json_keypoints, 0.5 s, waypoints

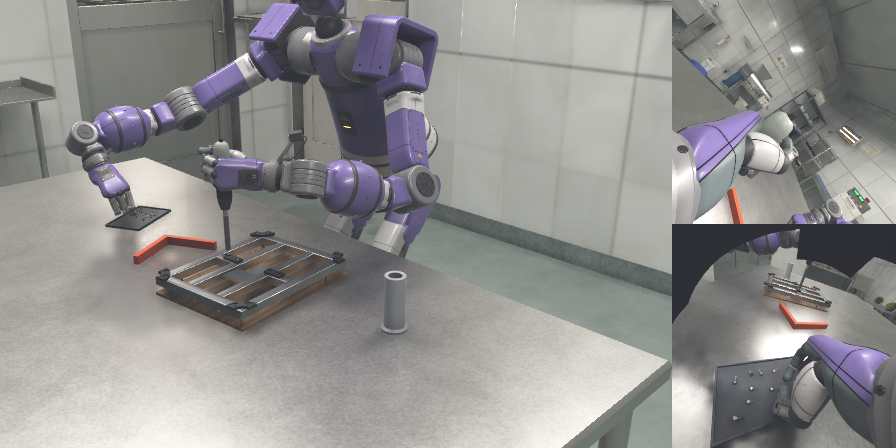R 539 -271 15, -26 6 -96, 23 97 0, 1, tips 18 35 106, 18 59 108, 6 43 74, -10 40 66. L 570 103 240, 1 -100 5, -100 -1 -4, 0, tips 35 -64 103, 20 -38 67, 5 -37 66, -9 -34 61. Base. Camera 1412 1287 636, -67 -65 -35, -69 72 -1
{"right": {"points": [570.5, -279.2, 130.6, 536.3, -281.8, 15.1, 541.1, -261.2, 15.1], "thumb": [17.7, 35.0, 106.4], "index": [18.2, 59.4, 107.8], "middle": [6.4, 43.0, 74.1], "ring": [-9.7, 39.9, 65.6]}, "left": {"points": [568.8, 222.5, 233.6, 559.7, 102.6, 239.8, 579.7, 102.8, 240.5], "thumb": [35.3, -64.4, 102.6], "index": [19.9, -38.2, 66.9], "middle": [5.2, -37.3, 66.3], "ring": [-9.4, -34.4, 61.4]}, "base": [0.0, 0.0, 0.000]}

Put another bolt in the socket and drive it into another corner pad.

{"right": {"points": [560.6, -278.1, 119.4, 526.4, -280.8, 3.9, 531.3, -259.8, 4.0], "index": [18.1, 59.3, 107.7], "middle": [6.3, 43.1, 73.5], "ring": [-9.7, 39.9, 65.7]}, "left": {"points": [570.6, 224.1, 232.6, 561.5, 104.1, 238.0, 581.5, 104.3, 238.7], "thumb": [34.6, -65.7, 101.9], "index": [21.5, -47.2, 57.1], "middle": [5.2, -47.3, 59.3], "ring": [-9.7, -43.3, 52.3]}}
